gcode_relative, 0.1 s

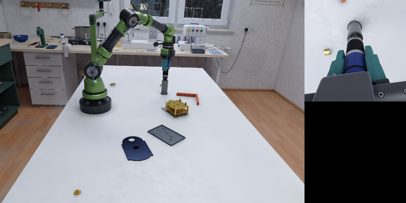R 399 223 171, -1 0 -100, -50 -87 1, 35. Camera 222 -1189 571, 7 91 -41, 100 -5 4

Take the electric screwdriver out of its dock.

G91 G1 X0.2 Y-0.6 Z14.3 A0.0 B0.0 C0.0 S0.3
